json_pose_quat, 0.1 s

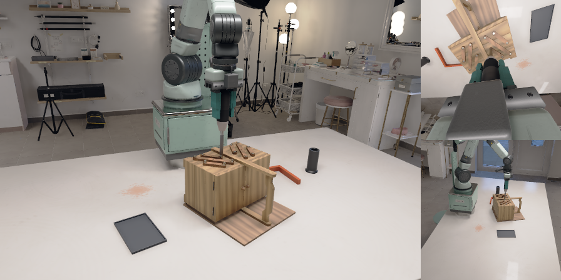R 374 -23 306, 0 0 -100, 13 -99 0, 35. Camera 1160 -374 549, -87 35 -35, 37 93 2
{"arm": {"position": [0.374, -0.023, 0.306], "rotation": [0.001, -0.998, -0.066, -0.001], "gripper": 0.035}}

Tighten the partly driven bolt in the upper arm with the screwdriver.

{"arm": {"position": [0.371, -0.023, 0.304], "gripper": 0.000}}
